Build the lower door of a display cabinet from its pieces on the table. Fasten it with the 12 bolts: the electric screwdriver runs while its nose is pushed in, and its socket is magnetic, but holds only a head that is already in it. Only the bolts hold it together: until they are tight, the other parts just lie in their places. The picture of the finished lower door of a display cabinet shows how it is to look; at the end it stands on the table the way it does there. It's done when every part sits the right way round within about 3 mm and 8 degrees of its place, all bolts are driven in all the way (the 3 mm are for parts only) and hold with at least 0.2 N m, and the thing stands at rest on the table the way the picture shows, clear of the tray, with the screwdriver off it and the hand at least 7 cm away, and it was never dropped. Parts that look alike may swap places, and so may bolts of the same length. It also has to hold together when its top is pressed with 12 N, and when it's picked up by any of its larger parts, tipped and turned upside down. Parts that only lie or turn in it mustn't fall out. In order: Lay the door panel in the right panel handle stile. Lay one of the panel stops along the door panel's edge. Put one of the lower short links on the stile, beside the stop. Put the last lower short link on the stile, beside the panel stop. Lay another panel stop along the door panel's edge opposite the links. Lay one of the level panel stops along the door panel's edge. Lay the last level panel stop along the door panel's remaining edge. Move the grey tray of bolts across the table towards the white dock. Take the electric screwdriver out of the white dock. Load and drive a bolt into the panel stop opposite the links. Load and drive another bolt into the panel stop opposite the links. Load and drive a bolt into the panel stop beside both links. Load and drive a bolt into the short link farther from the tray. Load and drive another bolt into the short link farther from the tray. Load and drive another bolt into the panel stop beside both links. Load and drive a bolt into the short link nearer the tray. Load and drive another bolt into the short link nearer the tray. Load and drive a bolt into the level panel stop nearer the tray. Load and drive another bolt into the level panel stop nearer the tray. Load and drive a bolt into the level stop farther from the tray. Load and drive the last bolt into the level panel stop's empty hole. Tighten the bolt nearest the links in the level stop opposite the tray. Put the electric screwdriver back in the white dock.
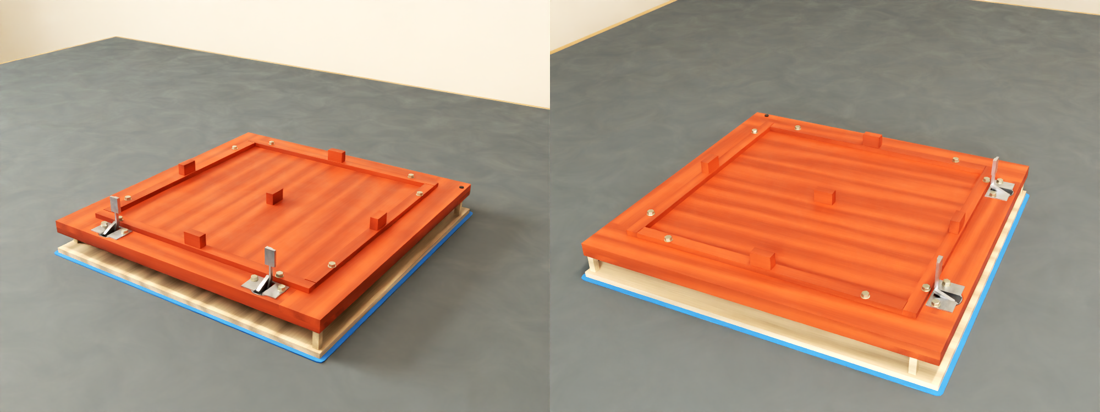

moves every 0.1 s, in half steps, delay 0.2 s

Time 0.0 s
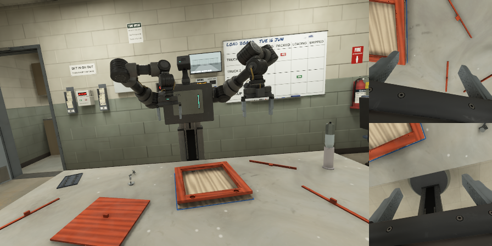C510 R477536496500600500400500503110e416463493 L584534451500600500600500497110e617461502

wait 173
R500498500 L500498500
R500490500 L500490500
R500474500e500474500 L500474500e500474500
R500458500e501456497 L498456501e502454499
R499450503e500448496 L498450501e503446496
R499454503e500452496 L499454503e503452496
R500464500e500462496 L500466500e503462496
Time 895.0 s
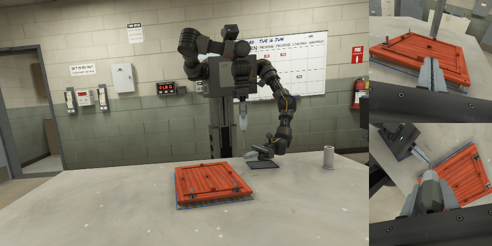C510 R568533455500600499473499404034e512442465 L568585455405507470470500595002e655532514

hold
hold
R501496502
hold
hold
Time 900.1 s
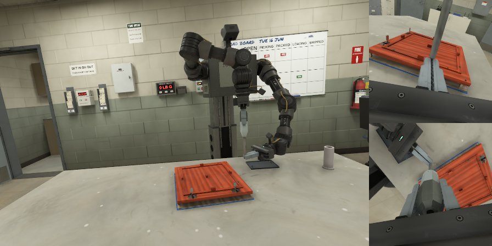C510 R568543455501600500472500404034e513448463 L568585455405508470470500595002e655532515

hold
hold
R501500502
R501498502
R499496503 L500496500498500501505
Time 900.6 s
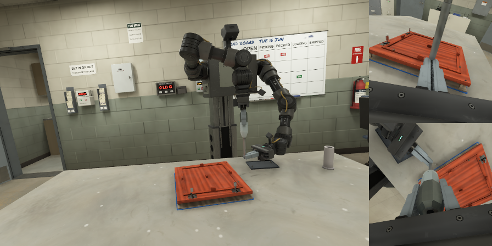C510 R568543455500600500473500404034e513449463 L568585455405508470470500595003e655532514

R499498503 L501496502498500501505
hold
hold
hold
hold
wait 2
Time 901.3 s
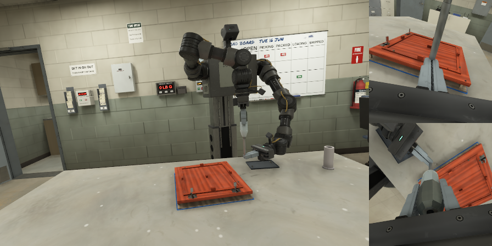C510 R568543455501600499473500404034e513448463 L568585455405507470470501595002e655532514

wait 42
L500498500501500502514
L500498500501500502507
hold
L501498502500500500495
R501498502
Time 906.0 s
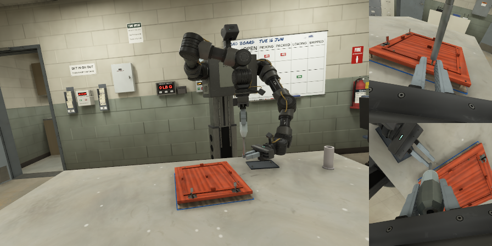C510 R568543455500600500472500404034e513448463 L568585455405507470470500595009e655532515

hold
hold
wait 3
L498500501498500501503
hold
hold
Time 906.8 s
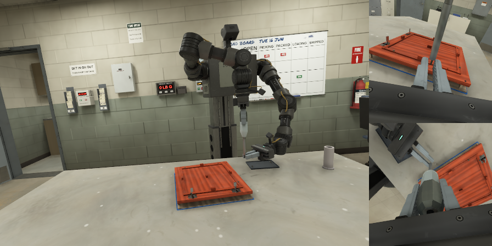C510 R568543455500600500472500404034e513448463 L568585455405507470470500595011e655532514

L503500501500500500496
hold
L501500502502500499496
hold
L500498500500500500497
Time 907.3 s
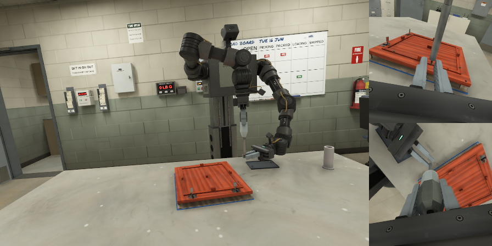C510 R568543455500600499472499404034e513448463 L568585455405507470470501595011e655532515

hold
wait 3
L504500503
L509500505
R498494501 L518498505503500501500
R494488501 L526498508509500500500
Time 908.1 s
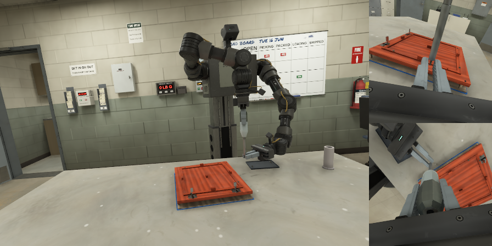C510 R569543455501600500473500404034e513449463 L568585455405507470470500595010e656532514

R484488503 L535500512521498499500
R472492511 L539500517539494499500
R456500519e459494506 L537502518557490499500
R435514526 L532504516577486499500
R423524530 L526506517590480499500
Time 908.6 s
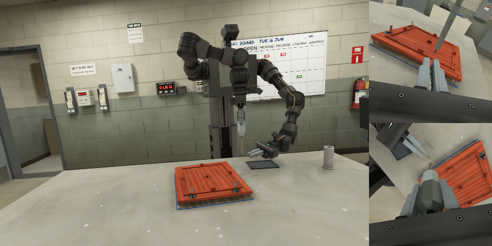C510 R563542457500600499473499404034e508447464 L577585458406515469466475591005e669525512

R424526532 L526508517597474498500
R440520528 L526508517596470497500
R460514523 L530506517594464498500e539462488
R478508515 L530506517593458496500
R492502506 L530506517590452495500
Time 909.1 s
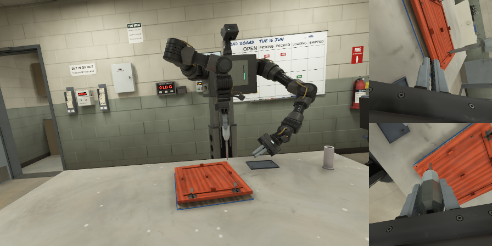C510 R547548463501600499472500404034e494451467 L582587462413540470451423541005e681517510

L527506516588448494500
L528508518583444494500
L526506518581438493500e506484493
L529508519578432492500
L531506519574428489500
